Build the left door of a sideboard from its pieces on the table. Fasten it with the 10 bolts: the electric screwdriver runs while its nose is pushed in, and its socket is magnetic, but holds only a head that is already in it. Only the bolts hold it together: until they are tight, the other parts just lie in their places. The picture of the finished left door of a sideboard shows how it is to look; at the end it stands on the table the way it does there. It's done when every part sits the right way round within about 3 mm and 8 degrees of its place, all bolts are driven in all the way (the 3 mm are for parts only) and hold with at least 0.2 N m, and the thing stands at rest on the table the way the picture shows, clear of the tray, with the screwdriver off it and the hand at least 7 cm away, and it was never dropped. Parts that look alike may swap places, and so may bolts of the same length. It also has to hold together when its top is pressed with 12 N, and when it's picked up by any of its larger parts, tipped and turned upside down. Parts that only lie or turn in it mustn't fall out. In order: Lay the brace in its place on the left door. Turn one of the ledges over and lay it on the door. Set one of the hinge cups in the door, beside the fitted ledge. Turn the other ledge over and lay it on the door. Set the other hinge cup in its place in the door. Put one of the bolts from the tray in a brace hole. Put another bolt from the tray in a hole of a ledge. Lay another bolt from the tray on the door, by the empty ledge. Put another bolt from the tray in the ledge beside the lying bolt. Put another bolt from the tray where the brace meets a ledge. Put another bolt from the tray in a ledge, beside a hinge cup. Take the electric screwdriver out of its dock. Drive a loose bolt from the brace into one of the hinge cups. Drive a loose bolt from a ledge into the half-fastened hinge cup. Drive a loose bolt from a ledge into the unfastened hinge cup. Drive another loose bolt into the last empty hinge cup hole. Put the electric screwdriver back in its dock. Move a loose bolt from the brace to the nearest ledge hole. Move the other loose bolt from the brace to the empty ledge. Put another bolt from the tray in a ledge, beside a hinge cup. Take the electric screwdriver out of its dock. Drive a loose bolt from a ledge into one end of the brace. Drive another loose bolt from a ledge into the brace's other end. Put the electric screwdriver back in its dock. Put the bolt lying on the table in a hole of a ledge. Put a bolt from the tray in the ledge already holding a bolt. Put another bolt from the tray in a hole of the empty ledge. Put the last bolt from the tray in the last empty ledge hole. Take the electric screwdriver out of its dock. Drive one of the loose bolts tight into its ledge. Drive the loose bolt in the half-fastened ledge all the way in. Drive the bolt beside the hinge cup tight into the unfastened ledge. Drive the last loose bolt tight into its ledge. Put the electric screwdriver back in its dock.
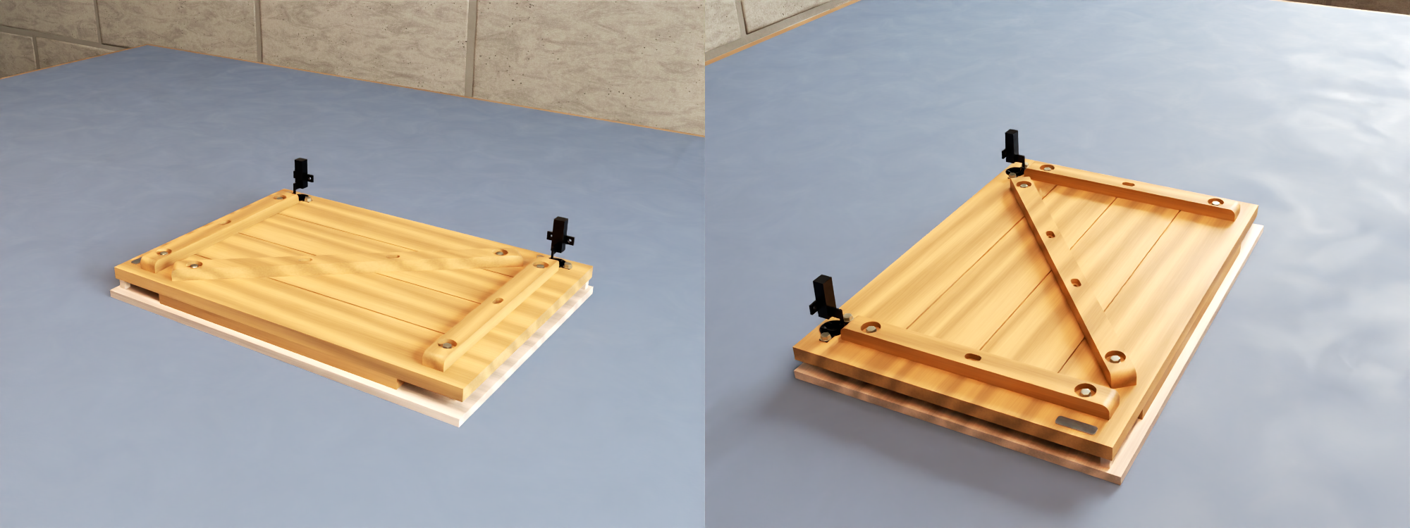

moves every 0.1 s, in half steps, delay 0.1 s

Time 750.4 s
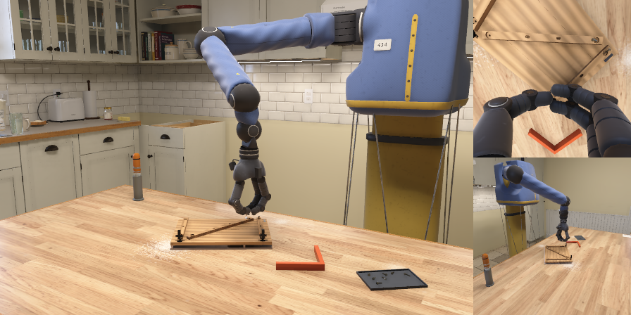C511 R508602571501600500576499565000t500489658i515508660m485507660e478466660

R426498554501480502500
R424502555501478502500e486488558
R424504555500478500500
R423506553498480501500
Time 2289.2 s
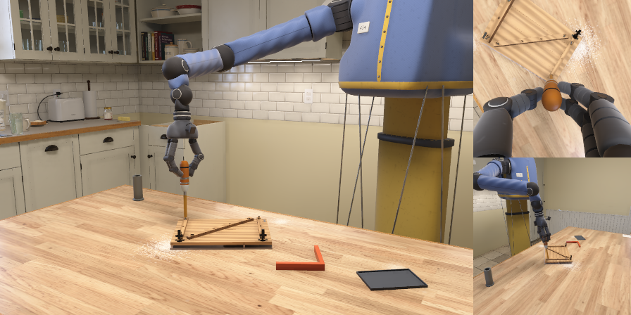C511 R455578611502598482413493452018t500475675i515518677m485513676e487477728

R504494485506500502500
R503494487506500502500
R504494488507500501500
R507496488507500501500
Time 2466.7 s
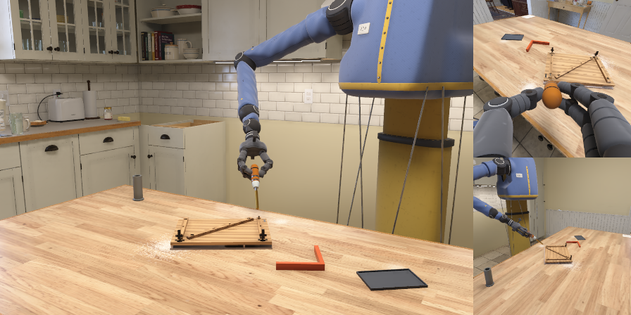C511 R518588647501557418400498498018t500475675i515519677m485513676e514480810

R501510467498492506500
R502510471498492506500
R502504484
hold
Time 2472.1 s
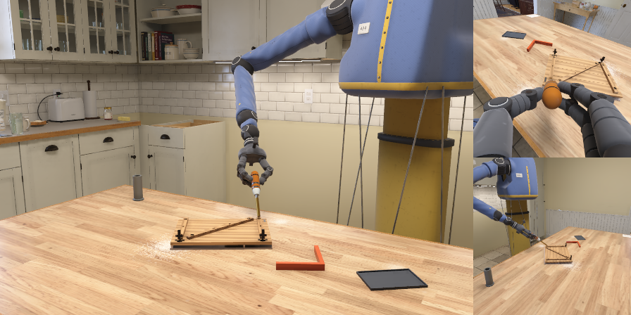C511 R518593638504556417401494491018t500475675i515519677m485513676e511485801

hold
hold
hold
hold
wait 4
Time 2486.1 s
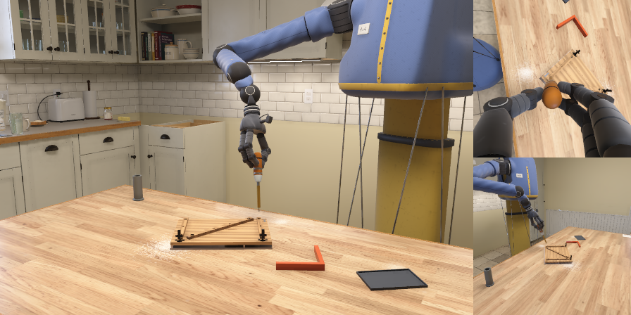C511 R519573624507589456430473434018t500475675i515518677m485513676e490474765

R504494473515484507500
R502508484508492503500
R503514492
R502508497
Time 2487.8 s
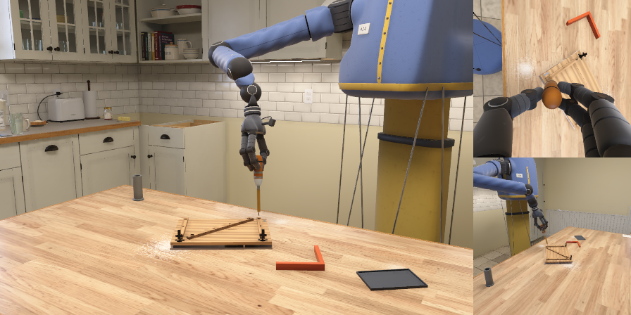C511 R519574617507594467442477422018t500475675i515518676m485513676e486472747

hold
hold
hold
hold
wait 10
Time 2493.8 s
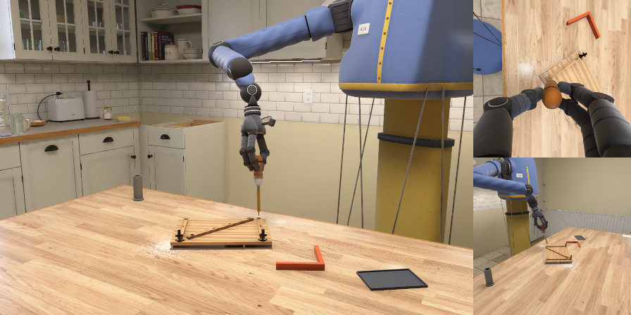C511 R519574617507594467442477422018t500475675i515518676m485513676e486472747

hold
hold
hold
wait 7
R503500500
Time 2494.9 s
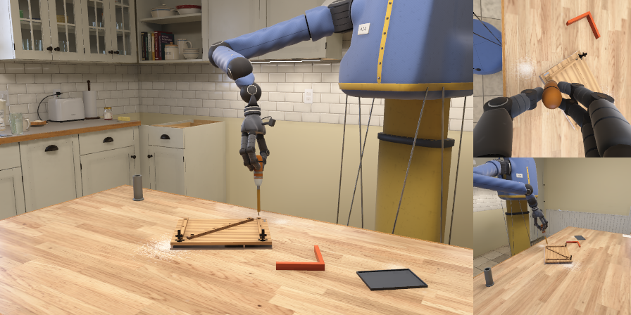C511 R519574617507594467442477422018t500475675i515518676m485513676e486472747

R504504498
R504506498
R504506498
R501508498
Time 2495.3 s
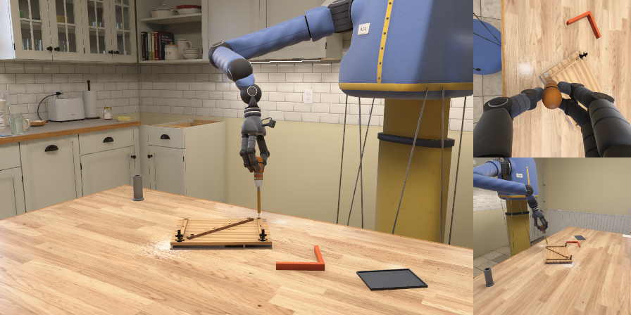C511 R519575616507594467442477422018t500475675i515518676m485513676e486473746

R501506498
R503504500
R504502498
R504500498
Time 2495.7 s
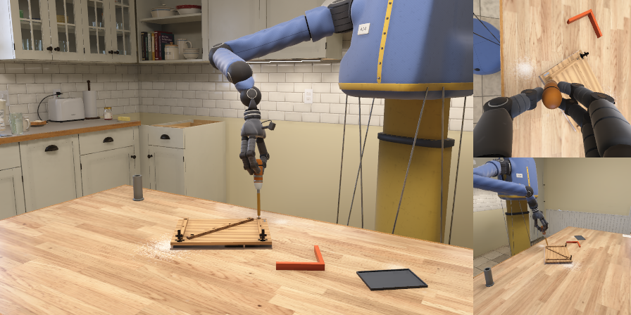C511 R519577616507594467442477422018t500475675i515518676m485513676e486474746

R503496500
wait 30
Rm500496499
hold
hold
R503496502
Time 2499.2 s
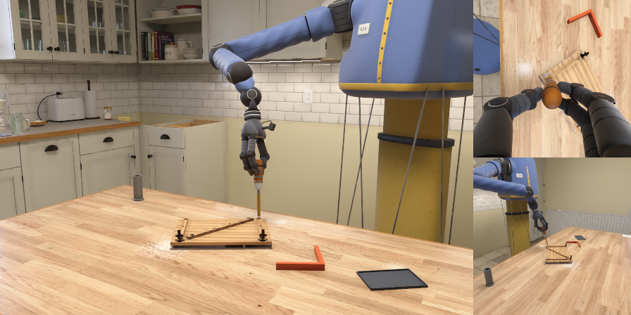C511 R519577616507594467442477422018t500475675i515518676m485513676e486474746

hold
R503496502m500495498
hold
R503498502
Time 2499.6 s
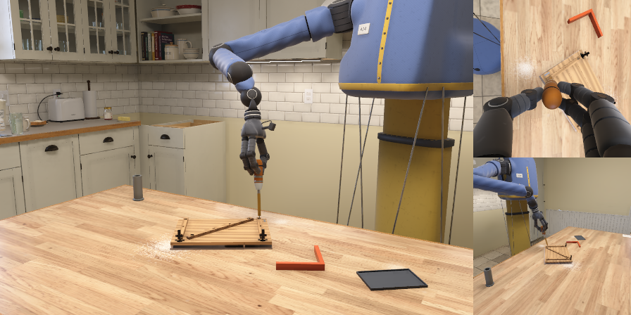C511 R519577617507594467442477422018t500475675i515518676m485513676e487474746

hold
R503496502i500476489
R503496502
hold
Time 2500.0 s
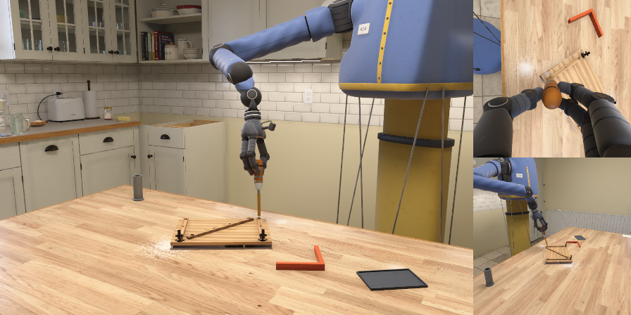C511 R519578617507594467442477422018t500475675i515518676m485513676e487475747

R503498502
hold
R504496501
R503496500503500500500
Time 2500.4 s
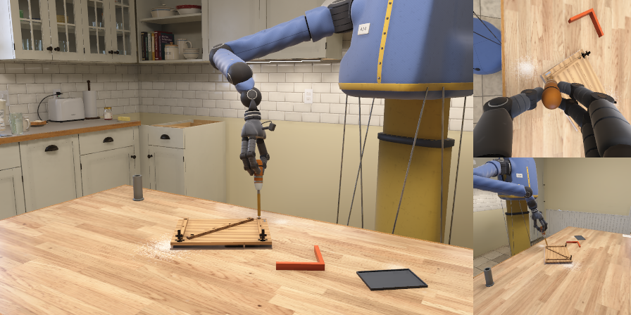C511 R519578618507594467442477422018t500475675i515518676m485513676e487475748

R502496497506500499500
R503494492506500499500
R504494488507500501500
R504496488507500501500
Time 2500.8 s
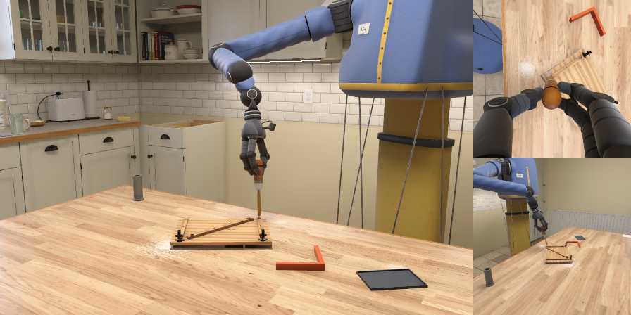C511 R519578617507595470442480421018t500475675i515518676m485513676e486474745

R503494487507500501500
R502494488507500501500
R502494488508500499500
R503494487508500499500
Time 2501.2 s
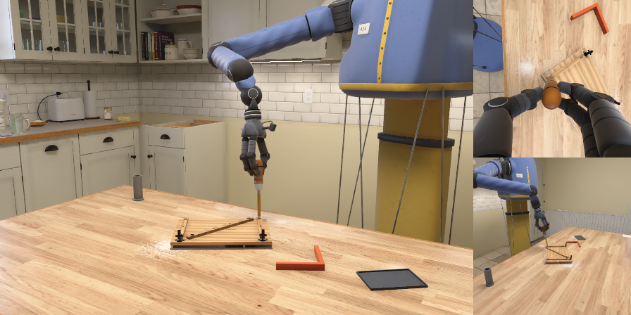C511 R519577615507596474442483420018t500475675i515518676m485513676e485473738

R503496487507500501500
R503496487507500501500
R504496488509500502500
R503494487507500501500
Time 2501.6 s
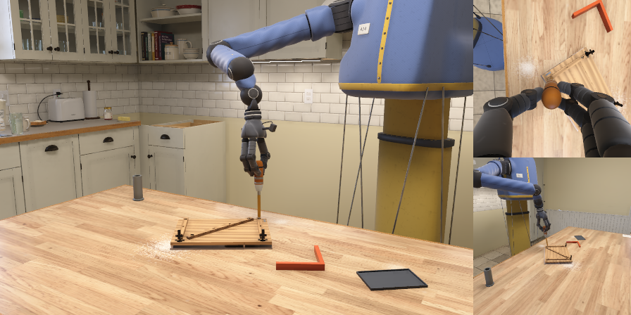C511 R519577612508598480442488419018t500475675i515518676m485513676e485472730

R503496487507500501500
R502496488507500501500
R503496487507500501500
R503496487507500501500
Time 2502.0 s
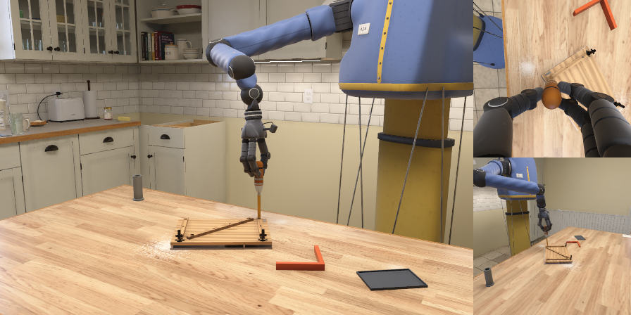C511 R519577609507599486442492419018t500475675i515518676m485513676e485471723

R504498488507500501500
R504498488507500501500
R503498487507500501500
R503498490507500501500
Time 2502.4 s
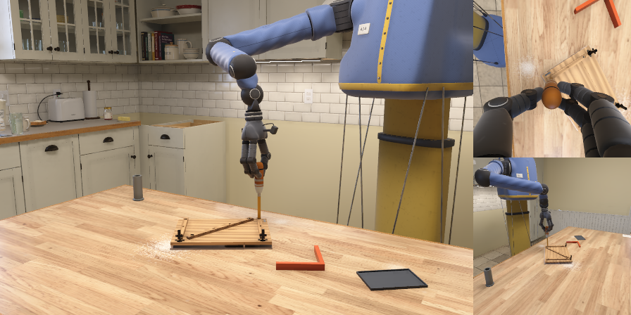C511 R519578607507599491442497419018t500475675i515518676m485513676e485471716

hold
R501500498
R503500500
R503496500
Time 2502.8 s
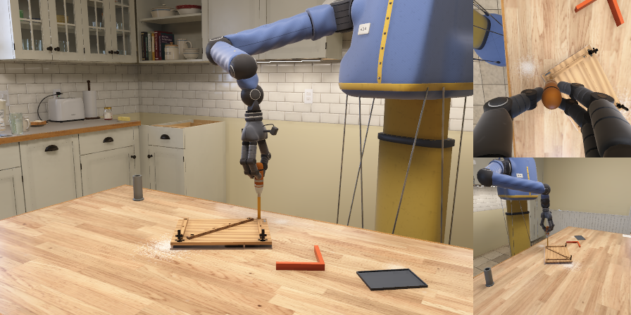C511 R519578606507600493442499419018t500475675i515518676m485513676e485470712

hold
hold
hold
hold
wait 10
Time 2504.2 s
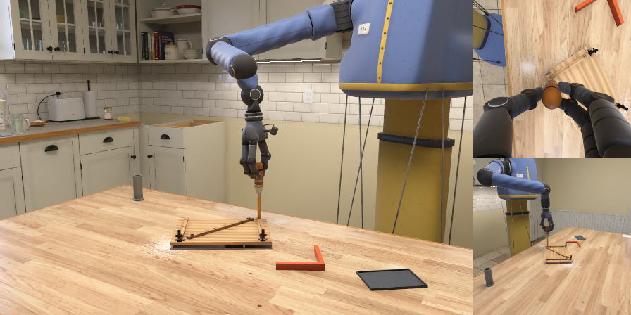C511 R519578606507600493442499419018t500475675i515518676m485513676e485470712

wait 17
R503498500e498490499
R503500500e495482496
R503502500e495482496
R503504500e497484495
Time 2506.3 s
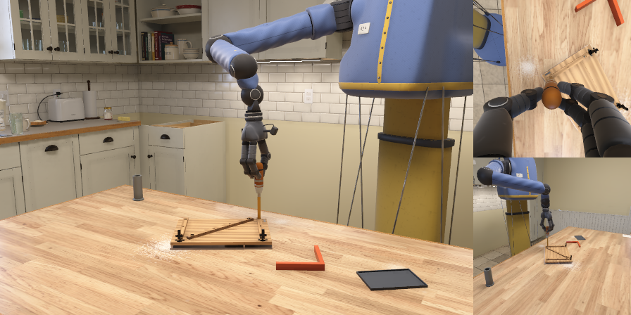C511 R519578605507600493442499419018t500475675i515518676m485513676e485468711

R501504498e497482495
R503506500e497484495
Re497482495
hold
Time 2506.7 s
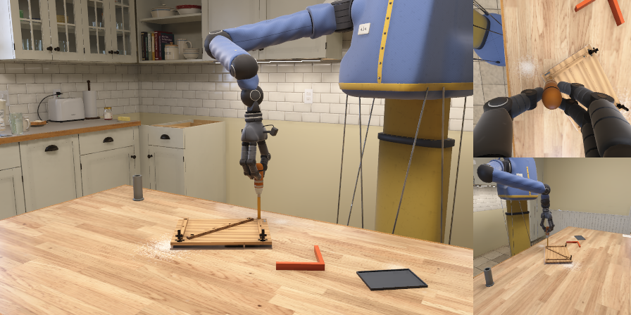C511 R519579605507600493442499418018t500475675i515518676m485513676e484463710

Re498494499
hold
hold
hold
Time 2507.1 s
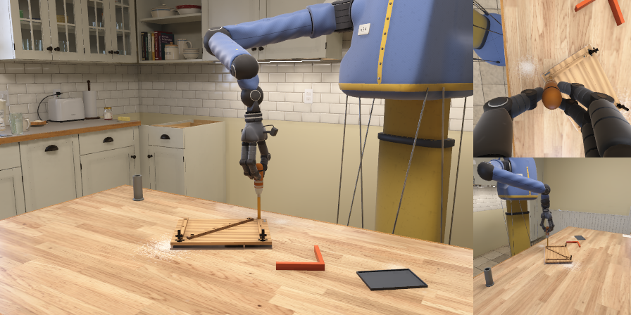C511 R519579605507600493442499418018t500475675i515518676m485513676e483460709

hold
hold
hold
hold
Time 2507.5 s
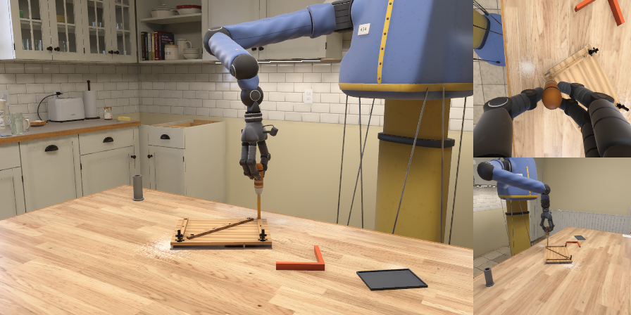C511 R518579605507600493442499418018t500475675i515518676m485513676e483460709

hold
hold
R504504501
hold
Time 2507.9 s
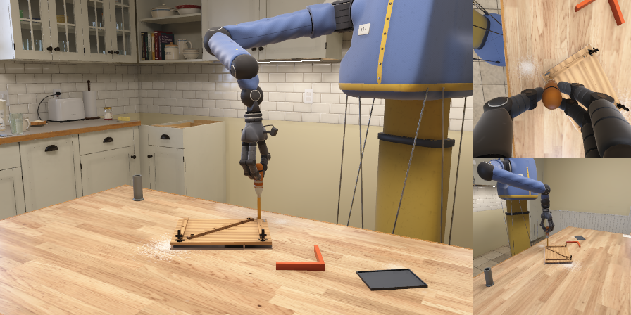C511 R518579605507600493442499418018t500475675i515518676m485513676e483460709

Rt500520492
hold
hold
hold
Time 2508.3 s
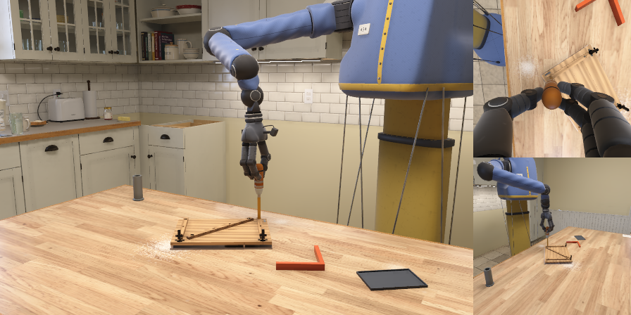C511 R519579606507600493442499418018t500475675i515518676m485513676e483461709

hold
hold
hold
hold
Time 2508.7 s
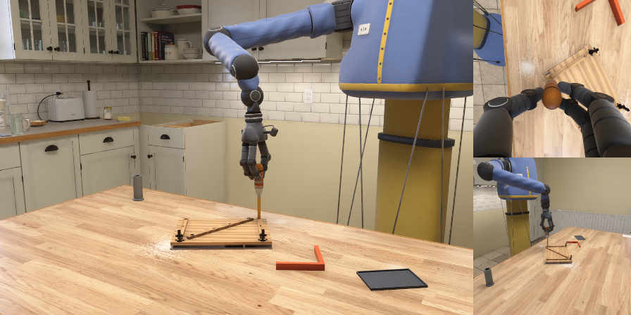C511 R519579606507600493442499418018t500475675i515518676m485513676e483461709

hold
hold
R504504498
hold
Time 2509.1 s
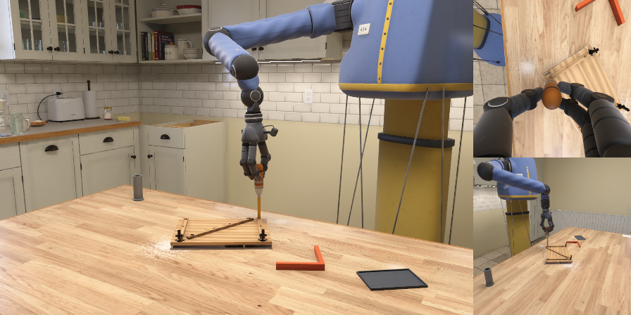C511 R519579606507600493442499418018t500475675i515518676m485513676e483461709

R503502500
R502502501
hold
hold
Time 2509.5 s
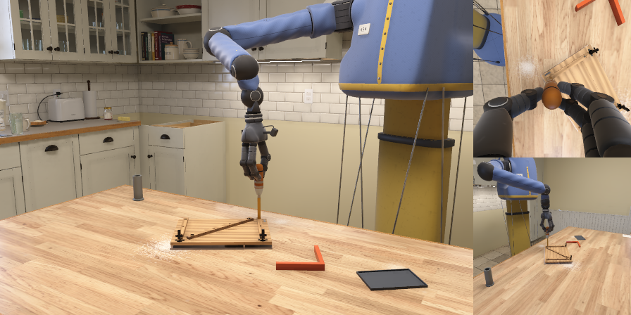C511 R519579606507600493442499418018t500475675i515518676m485513676e483461709

hold
R504504501
hold
hold
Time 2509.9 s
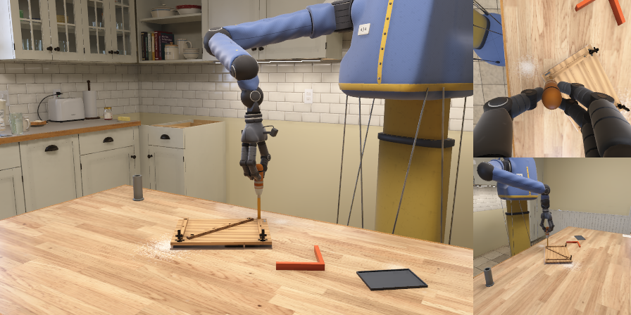C511 R519579606507600493442499418018t500475675i515518676m485513676e483461709

R503504500
hold
hold
hold
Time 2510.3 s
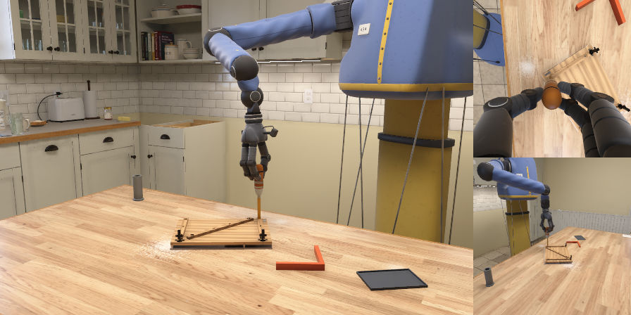C511 R519579606507600493442499418018t500475675i515518676m485513676e484461709

hold
R504504498
hold
hold
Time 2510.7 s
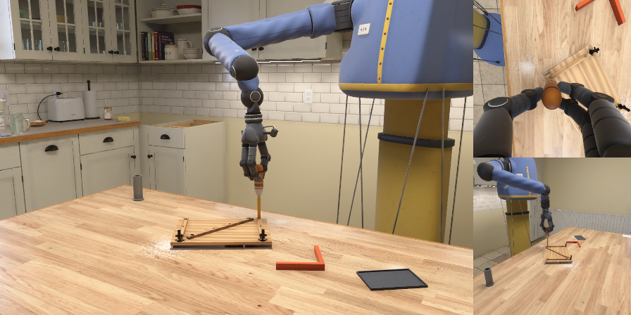C511 R519580606507600493442499418018t500475675i515518676m485513676e484461709

R503504500
hold
R503504500
hold
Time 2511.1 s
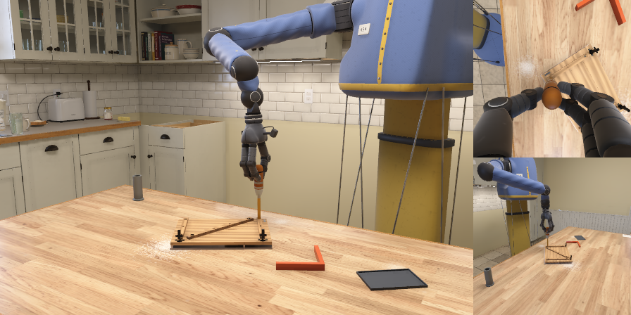C511 R519580606507600493442499418018t500475675i515518676m485513676e484461709

hold
hold
hold
hold
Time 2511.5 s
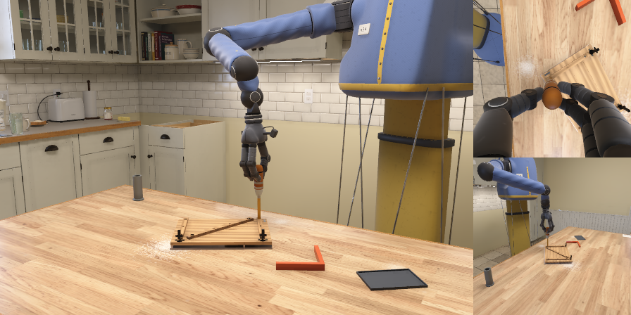C511 R518580605507600493442499418018t500475675i515519676m485513676e484461709

hold
hold
hold
hold
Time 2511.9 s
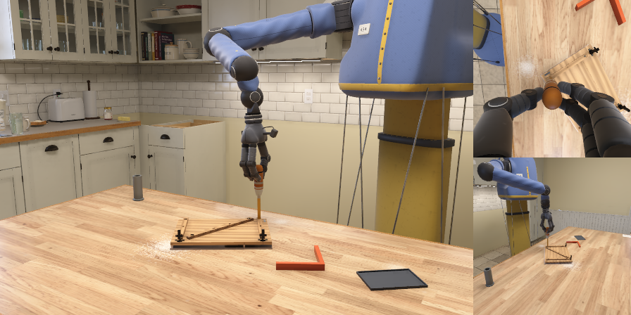C511 R518580605507600493442499418018t500475675i515519676m485513676e484461709

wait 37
R504502501500494500500
R503498500500486500500
R503496500500484500500i500476490
R503496500500486500500
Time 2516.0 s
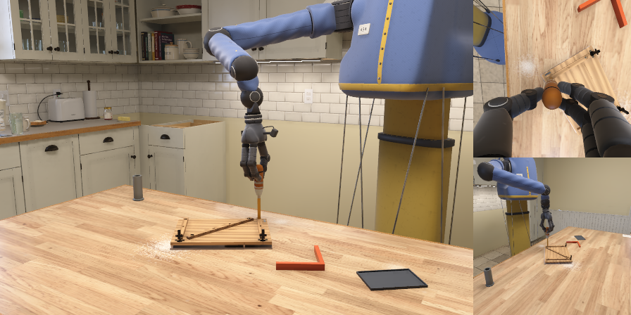C511 R518579606508600494446499416018t500475675i515519676m485513676e484461709

R503496500500490500500
R503494500
R504492501500506500500
R504492501502512501500i500476489
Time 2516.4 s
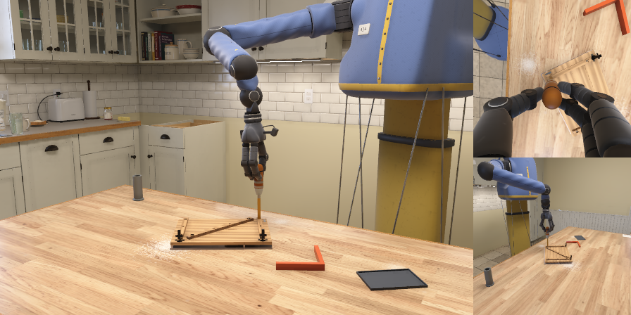C511 R518579606508599494453499412018t500475675i515519677m485513676e483460708

R503492500502514501500m500494498
R502492497500516500500
R504492498500508500500
R505494497500496500500
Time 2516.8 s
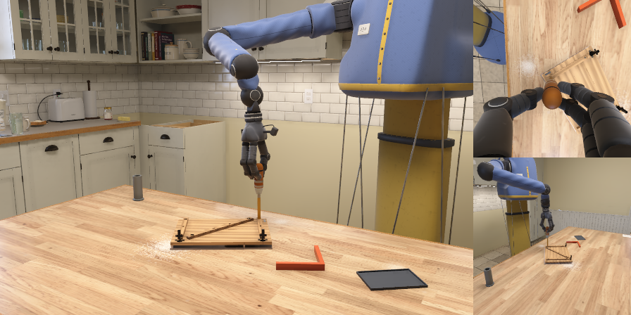C511 R519578606507600493443499418018t500475675i515519677m485513676e483461709

R504496498500490500500
R504496501500488500500
R503496502500496500500
R502496501500504500500e499496502
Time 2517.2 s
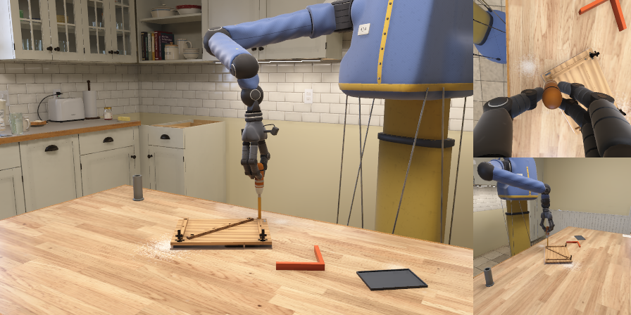C511 R519578605508600494447499415018t500475675i515519677m485513676e483461709

R502496501500506500500
R501496498500506500500
hold
hold
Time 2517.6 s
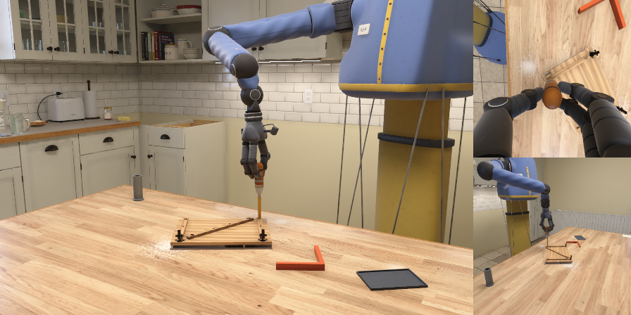C511 R519578606508599493445499416018t500475675i515519677m485513676e483460709

hold
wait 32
R503490500
R503480500
R502470501
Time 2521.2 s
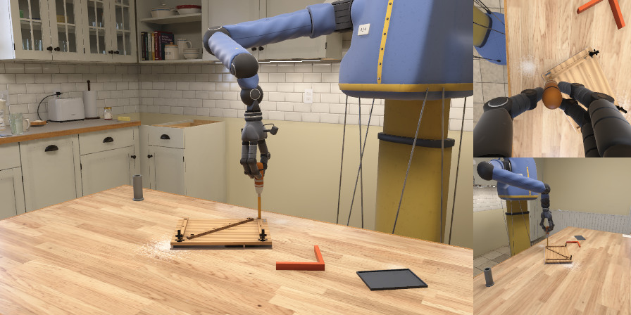C511 R519577606508599493445499417018t500475675i515519677m485513676e483460709

R498468503
R496474505
hold
R503494500
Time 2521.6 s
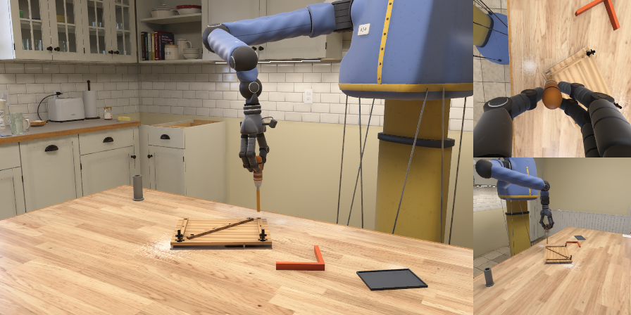C511 R518572606508599493445499417018t500475675i515519677m485513676e482457710

hold
hold
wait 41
Rm500494497
hold
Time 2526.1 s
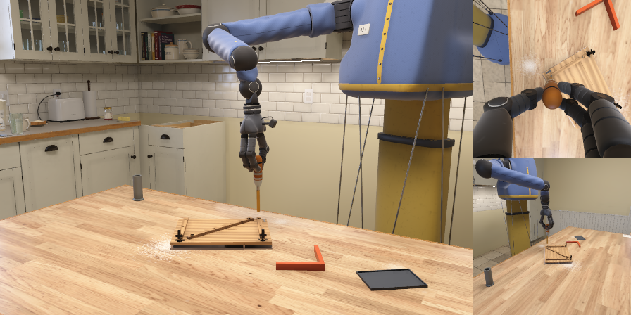C511 R518572606508599493445499417018t500475675i515519677m485513676e482457710

hold
hold
Rm500494498
hold
hold
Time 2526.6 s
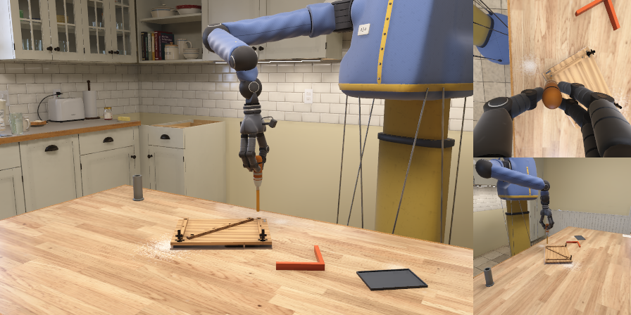C511 R518572606508599493445499417018t500475675i515519677m485513676e482457710

hold
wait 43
R496490505
R487482510
R471480520
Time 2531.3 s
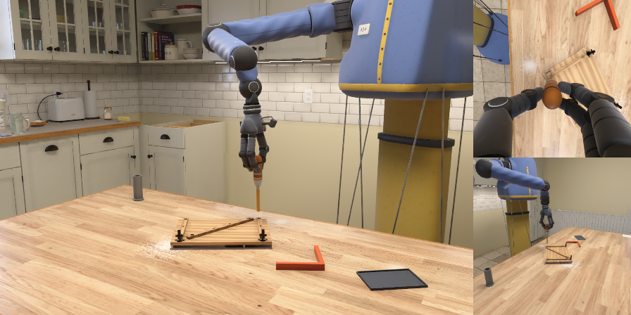C511 R517571607508599493445499417018t500475675i515519677m485513676e482456711

R455484531e494482539
R440486540
R430488546
R426488551
